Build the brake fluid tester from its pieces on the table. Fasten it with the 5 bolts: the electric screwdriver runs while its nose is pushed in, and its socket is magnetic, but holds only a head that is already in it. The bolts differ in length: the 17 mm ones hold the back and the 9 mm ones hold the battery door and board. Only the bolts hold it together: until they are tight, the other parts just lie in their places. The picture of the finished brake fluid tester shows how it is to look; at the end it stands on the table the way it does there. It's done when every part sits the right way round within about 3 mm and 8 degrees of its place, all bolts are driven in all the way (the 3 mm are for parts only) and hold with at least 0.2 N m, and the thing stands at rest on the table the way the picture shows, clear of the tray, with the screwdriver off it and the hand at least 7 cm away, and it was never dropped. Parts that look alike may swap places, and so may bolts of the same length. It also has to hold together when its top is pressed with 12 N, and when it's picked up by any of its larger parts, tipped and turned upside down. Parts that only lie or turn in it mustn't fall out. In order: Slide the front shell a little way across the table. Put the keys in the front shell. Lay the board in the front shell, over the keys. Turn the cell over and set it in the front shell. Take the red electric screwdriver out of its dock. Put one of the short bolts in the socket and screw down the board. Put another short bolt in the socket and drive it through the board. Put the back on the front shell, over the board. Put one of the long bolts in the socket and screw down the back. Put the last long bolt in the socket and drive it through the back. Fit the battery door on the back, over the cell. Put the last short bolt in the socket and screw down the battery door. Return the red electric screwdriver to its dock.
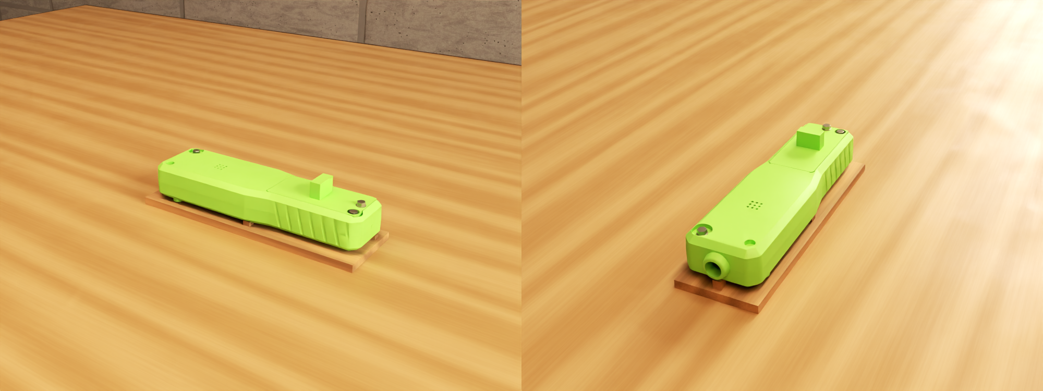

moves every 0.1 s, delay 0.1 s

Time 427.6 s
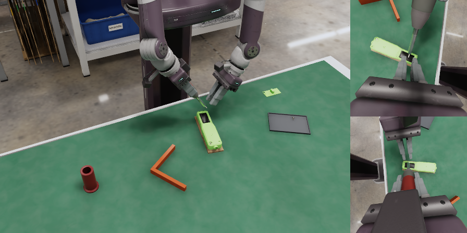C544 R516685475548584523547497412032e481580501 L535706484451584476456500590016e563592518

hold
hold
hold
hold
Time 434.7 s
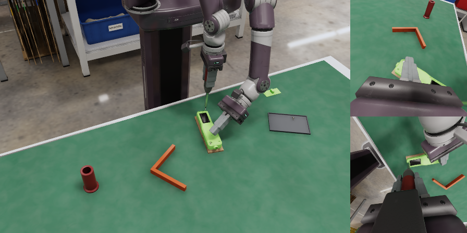C544 R532688489497600501522501402032e506572516 L534715454433554449439501580000e569621513

hold
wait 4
R500499501 L500500501
R499500501 L500502501
R499502500 L500504501
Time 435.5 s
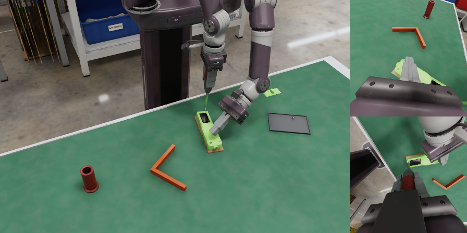C544 R532688489497600501522501402032e506572515 L534715454433554449439501580000e569621513

R499503500 L500505501
R500503501 L501505502
R500501501 L501504502
L500504502
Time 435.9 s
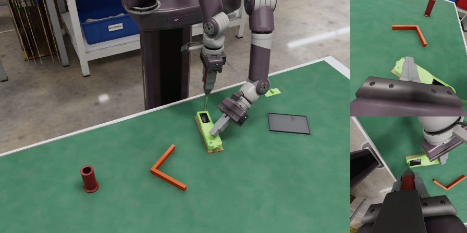C544 R532690489497600501521501402032e507573515 L535718454433554449439500580000e569623513

L500504501500501500500
L500504501
R500499501 L500504501
L500503501
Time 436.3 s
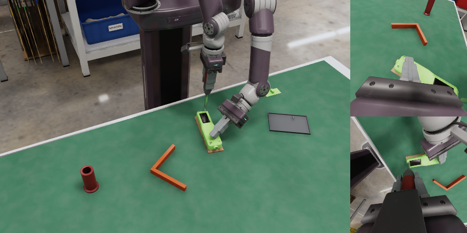C544 R532690489497600501522501402032e507574515 L535719454433554450440500580000e570625513

L500504502
hold
hold
hold
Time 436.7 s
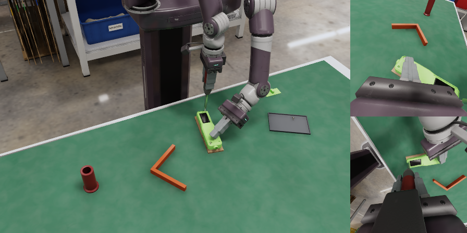C544 R532690489497600500522501402032e507574515 L535719454433554449440501580000e570626513

hold
hold
hold
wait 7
R500500500
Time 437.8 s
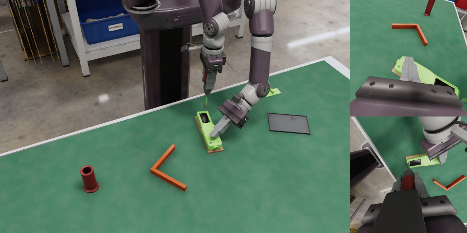C544 R532690489497600500522501402032e507574515 L535719454433553449440501580000e570626513

R500501500
R500501501
R499501501
R499502501
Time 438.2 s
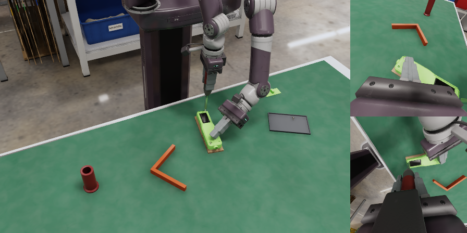C544 R532691489497600500521501402032e507574514 L535719454433553449440501580000e570626513

hold
R499501500
hold
hold
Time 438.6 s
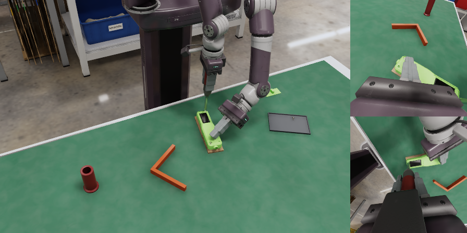C544 R532692489497600500522501402032e508575514 L535719454433553449440501580000e570626513

R500498501
hold
hold
hold
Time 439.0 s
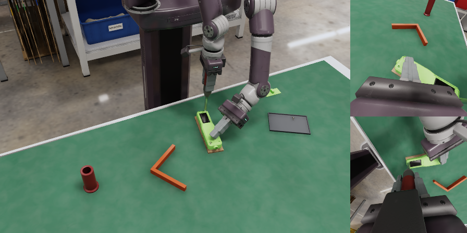C544 R532692489497600500521501402032e508575514 L535719454433553449440501580000e570626513

R500500500
R500502501
R500503501
R499502501
